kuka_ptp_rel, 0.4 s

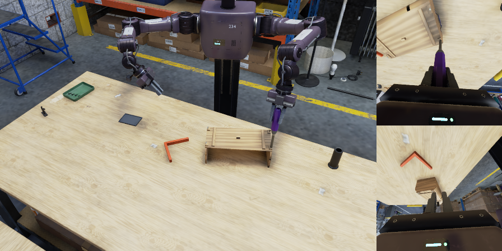R joints 93 74 -85 93 -79 38 31, 484 -291 263, 5 65 -76, -100 8 0, 14. L joints 115 43 -111 76 -69 13 106, 655 267 285, 35 -12 -93, 34 94 0, 28. Torso joints 703. Base. Camera 1763 127 1189, -74 -16 -65, -18 98 -4

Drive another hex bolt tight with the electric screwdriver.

L: PTP_REL {A1 0.37, A2 -0.25, A3 0.16, A4 -0.45, A5 -0.53, A6 0.33, A7 -0.21}
L: GRIP(0.1)
